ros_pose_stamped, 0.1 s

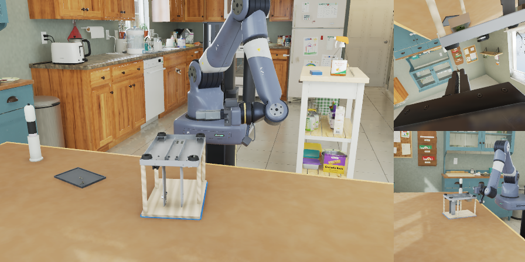R 404 84 226, 21 -98 -5, 98 21 0, 6. Base. Camera 1422 395 484, -92 -29 -28, -30 95 0
pose: {position: {x: 0.4036, y: 0.0839, z: 0.2264}, orientation: {x: 0.455, y: 0.564, z: -0.432, w: 0.538}}
gripper: {position: 0.0062}
base: {forward: 0.0000, left: 0.0000, turn_left: 0.000}

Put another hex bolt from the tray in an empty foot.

pose: {position: {x: 0.4070, y: 0.0933, z: 0.2038}, orientation: {x: 0.437, y: 0.557, z: -0.437, w: 0.555}}
gripper: {position: 0.0003}
base: {forward: 0.0000, left: -0.0002, turn_left: 0.000}
